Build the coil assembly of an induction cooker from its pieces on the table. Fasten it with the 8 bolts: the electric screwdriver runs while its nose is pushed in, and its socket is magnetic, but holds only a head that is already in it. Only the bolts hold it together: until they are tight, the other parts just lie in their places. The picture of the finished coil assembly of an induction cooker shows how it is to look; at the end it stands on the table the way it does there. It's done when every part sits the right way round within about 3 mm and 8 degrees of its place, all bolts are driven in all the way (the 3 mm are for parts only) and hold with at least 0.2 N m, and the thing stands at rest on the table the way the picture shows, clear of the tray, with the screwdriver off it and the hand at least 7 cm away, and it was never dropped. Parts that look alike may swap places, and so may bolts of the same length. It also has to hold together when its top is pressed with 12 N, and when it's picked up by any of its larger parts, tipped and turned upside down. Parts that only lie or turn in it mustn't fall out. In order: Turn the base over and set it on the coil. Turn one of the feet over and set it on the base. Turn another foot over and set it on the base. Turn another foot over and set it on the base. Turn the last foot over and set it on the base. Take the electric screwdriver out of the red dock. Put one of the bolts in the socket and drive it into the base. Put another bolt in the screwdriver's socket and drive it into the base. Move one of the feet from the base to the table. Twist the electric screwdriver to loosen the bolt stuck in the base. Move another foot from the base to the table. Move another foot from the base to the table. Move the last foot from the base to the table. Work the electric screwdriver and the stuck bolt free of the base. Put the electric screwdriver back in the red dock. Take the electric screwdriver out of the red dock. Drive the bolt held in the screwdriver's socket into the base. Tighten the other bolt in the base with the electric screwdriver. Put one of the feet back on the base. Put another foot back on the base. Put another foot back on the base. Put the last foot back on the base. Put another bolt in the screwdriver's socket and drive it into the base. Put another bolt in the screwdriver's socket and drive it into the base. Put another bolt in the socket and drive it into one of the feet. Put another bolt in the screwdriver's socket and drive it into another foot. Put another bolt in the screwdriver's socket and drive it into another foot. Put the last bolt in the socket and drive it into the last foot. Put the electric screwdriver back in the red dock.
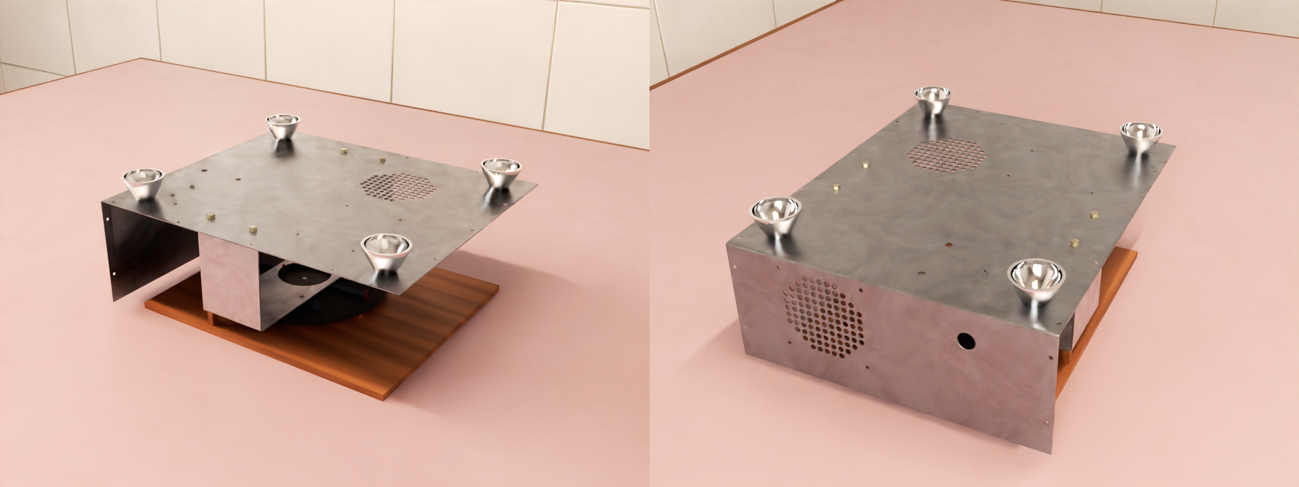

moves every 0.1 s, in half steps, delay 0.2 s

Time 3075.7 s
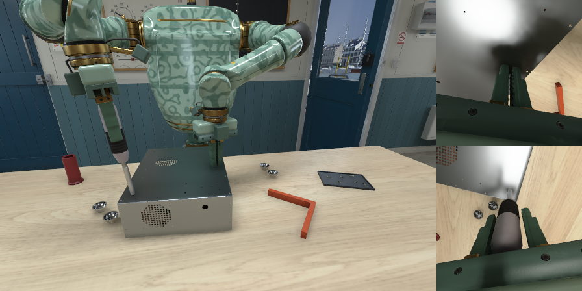C521 R451532344507600505560500420036e398472394 L499565380500600499589500546005e557482414

hold
hold
hold
hold
hold
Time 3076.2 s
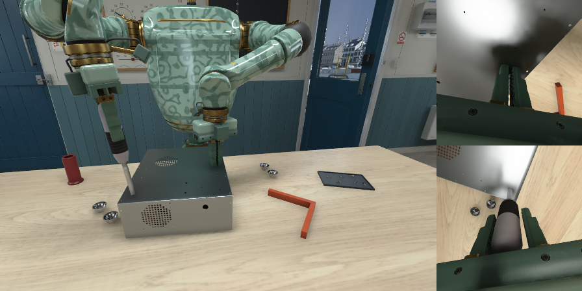C521 R451532344507600505563500422036e398472394 L499565380500600499589501546005e557482414

hold
hold
hold
hold
R501502497500498500500
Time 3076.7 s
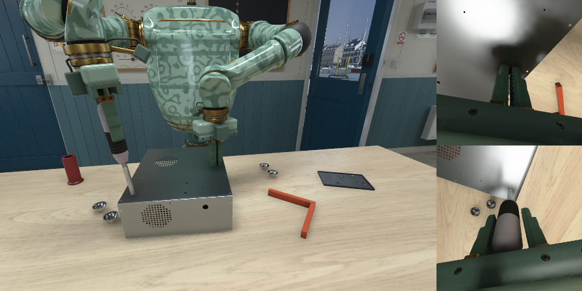C521 R451532344507600505563500422036e398472394 L499565380500600499589501546005e557482414

R501502497500490500500
R502500499500482500500
R502500499500478500500
R501500497500476500500
R502502496500476500500
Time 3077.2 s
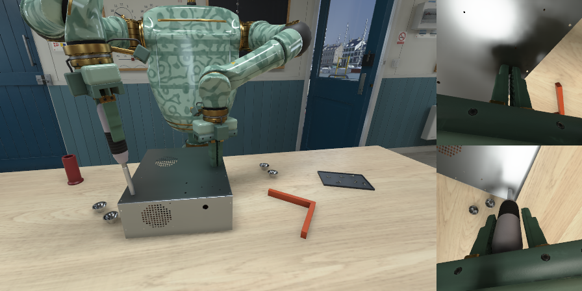C521 R452532344507600506570500428036e399472393 L499565380500600499589501546005e557482414

R502502496501478502500
R502500496501478502500
R502500496502480499500
R501502497502488499500
R501502497500496500500
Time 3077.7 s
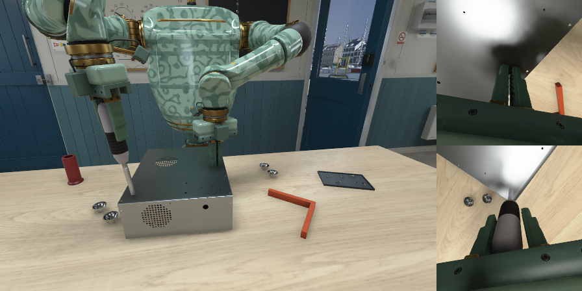C521 R452532343505600508584500445036e401471393 L499565380500600499589501546005e557482414

hold
hold
hold
hold
hold
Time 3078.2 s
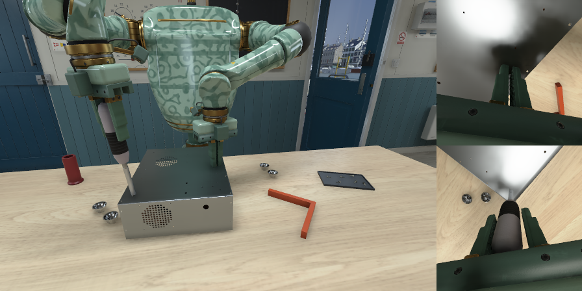C521 R452532343505600508586500448036e402471393 L499565380500600499589501546005e557482414

hold
hold
hold
hold
R501500497500494500500
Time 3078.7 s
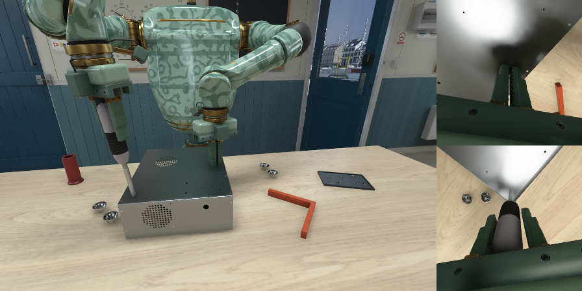C521 R452532343505600508586500448036e402471393 L499565380500600499589501546005e557482414

R501502497500484500500
R502502496500478500500
R502500496500478500500
R502500496500478500500
R503502498500478500500
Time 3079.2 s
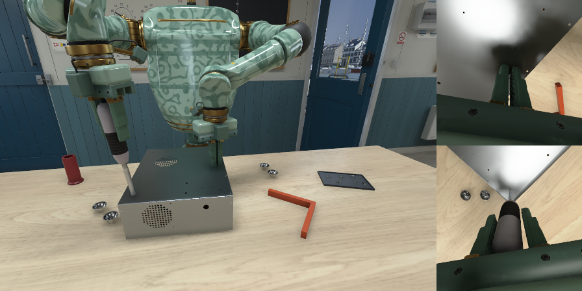C521 R452532343504600508591500459036e403470393 L499565380500600499589501546005e557482414

R503502498501478502500
R503500498500478500500
R503500498500482500500
hold
hold
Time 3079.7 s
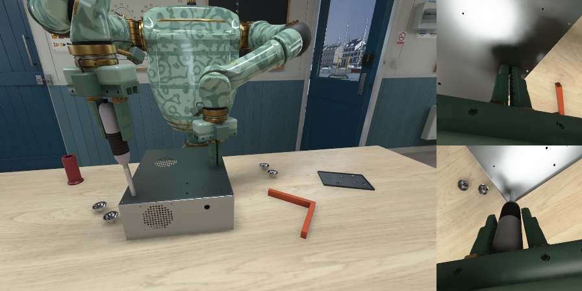C521 R453532343502600509598500480036e405469392 L499565380500600499589501546005e557482414

hold
hold
hold
hold
hold
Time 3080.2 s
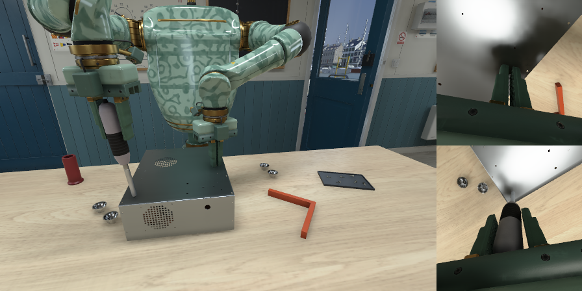C521 R453532343502600509598500481036e405469392 L499565380500600499589500546005e557482414

hold
hold
hold
hold
R501502497500492500500
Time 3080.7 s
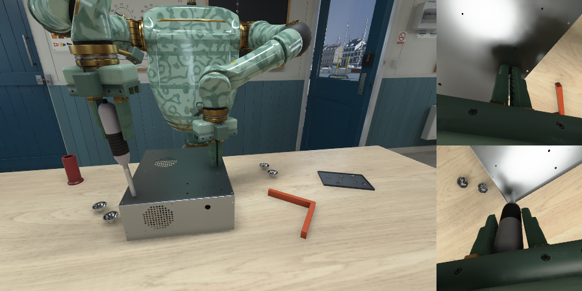C521 R453532343502600509598500481036e405469392 L499565380500600499589501546005e557482414

R502502496500482500500
R503500498500478500500
R503500498500478500500
R502500496500478500500
R502500496501478502500
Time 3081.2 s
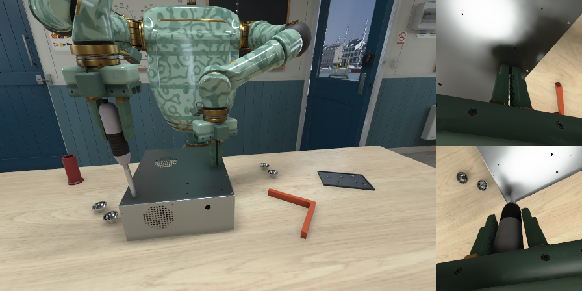C521 R453532343501600509600500494036e406469392 L499565380500600499589500546005e557482414

R503502498501478502500
R503502498500478500500
R502502499502486499500
hold
R501500497500498500500
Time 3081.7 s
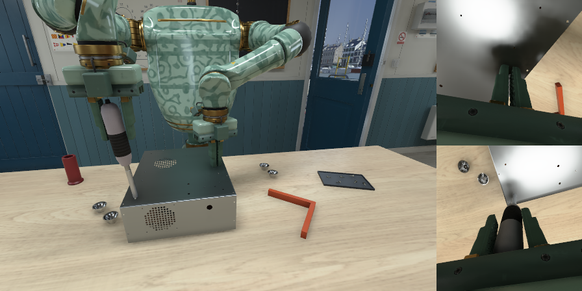C521 R454532343499600509599500515036e408468392 L499565380500600499589500547005e557482414

hold
hold
hold
hold
hold
